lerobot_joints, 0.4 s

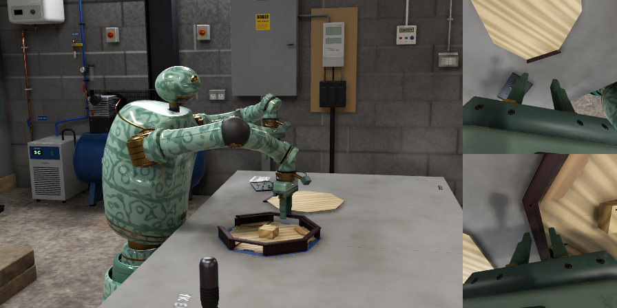R joints 122 11 -119 88 129 -77 106, 548 -44 800, -1 -1 -100, -26 -96 1, 34. L joints 103 66 -68 123 150 -135 64, 441 299 934, 0 -1 -100, -71 -71 1, 44. Torso joints 178. Base. Camera 797 -1868 1373, -23 95 -19, 97 23 -2
{"right_j1.pos": 121.5, "right_j2.pos": 11.5, "right_j3.pos": -119.5, "right_j4.pos": 87.8, "right_j5.pos": 129.0, "right_j6.pos": -77.1, "right_j7.pos": 105.6, "right_grip.pos": 31, "left_j1.pos": 102.8, "left_j2.pos": 66.5, "left_j3.pos": -67.8, "left_j4.pos": 123.3, "left_j5.pos": 150.2, "left_j6.pos": -135.3, "left_j7.pos": 63.6, "left_grip.pos": 40, "t1.pos": 178.3, "forward.pos": 0.0, "left.pos": 0.0, "turn_left.pos": 0.0}

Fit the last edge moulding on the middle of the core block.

{"right_j1.pos": 121.8, "right_j2.pos": 11.5, "right_j3.pos": -119.3, "right_j4.pos": 87.7, "right_j5.pos": 129.4, "right_j6.pos": -77.5, "right_j7.pos": 105.6, "right_grip.pos": 30, "left_j1.pos": 102.8, "left_j2.pos": 66.5, "left_j3.pos": -67.9, "left_j4.pos": 123.3, "left_j5.pos": 150.2, "left_j6.pos": -135.3, "left_j7.pos": 63.6, "left_grip.pos": 40, "t1.pos": 178.3, "forward.pos": 0.2, "left.pos": 0.0, "turn_left.pos": 0.0}
